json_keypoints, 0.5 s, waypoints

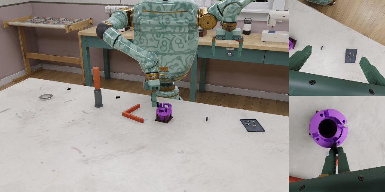R 540 0 84, 32 12 -94, 88 32 34, 6. L 392 330 306, 0 0 -100, 0 100 0, 110. Base. Camera 1846 183 705, -90 -16 -40, -17 99 -1
{"right": {"points": [501.8, -14.2, 196.6, 528.7, -4.5, 79.3, 552.1, 3.9, 88.4]}, "left": {"points": [391.8, 329.4, 426.3, 391.8, 394.6, 306.5, 391.7, 264.6, 306.2]}, "base": [0.0, 0.0, 0.000]}

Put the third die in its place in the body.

{"right": {"points": [539.1, -0.5, 201.5, 534.2, -2.9, 81.2, 553.3, 4.0, 82.0]}, "left": {"points": [391.6, 329.1, 426.4, 391.7, 394.4, 306.5, 391.6, 264.4, 306.3]}, "base": [0.2, 0.0, 0.000]}
